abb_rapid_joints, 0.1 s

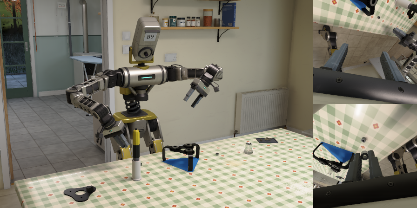R joints 69 62 -74 74 -67 74 -123, 503 -332 120, 10 53 -84, -76 -51 -41, 15. L joints 95 34 -83 80 -57 77 -124, 495 56 290, -11 -62 -78, 22 -78 58, 67. Torso joints 381. Base. Camera 2004 -1005 703, -85 48 -23, 49 87 0
T_ROB_R: MoveAbsJ [68.8,62.4,-73.7,74.4,-67.5,74.3,-123.4], vmax, fine, tool0;
T_ROB_R: g_MoveTo 15.3;
T_ROB_L: MoveAbsJ [94.7,34.2,-82.6,79.8,-56.6,77.4,-123.9], vmax, fine, tool0;
T_ROB_L: g_MoveTo 67.4;
Set_torso [381.5];
Set_base [0.0,0.0,0.0];

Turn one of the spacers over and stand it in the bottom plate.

T_ROB_R: MoveAbsJ [65.2,61.0,-68.4,73.9,-55.3,73.2,-130.2], vmax, fine, tool0;
T_ROB_R: g_MoveTo 0.3;
T_ROB_L: MoveAbsJ [84.8,32.7,-77.8,79.2,-50.6,65.0,-126.2], vmax, fine, tool0;
T_ROB_L: g_MoveTo 57.4;
Set_torso [387.1];
